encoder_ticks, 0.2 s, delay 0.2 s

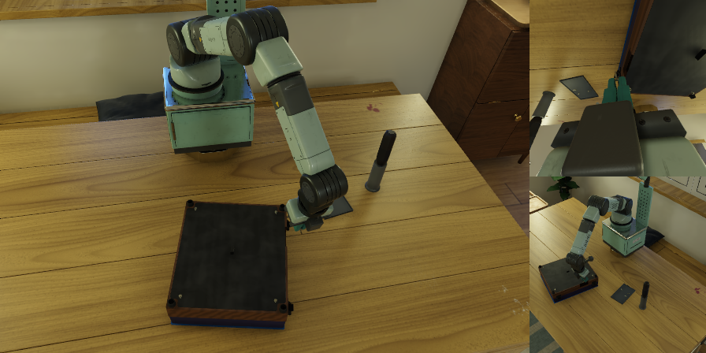R joints -21 56 0 76 4 65 10, 484 168 149, -30 -4 -95, 14 -99 0, 6. Camera 1063 -76 973, -66 17 -73, 20 98 5
1814,2686,2049,2918,2094,2784,2167,6

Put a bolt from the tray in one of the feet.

1938,2798,2037,2721,2223,2989,2309,0
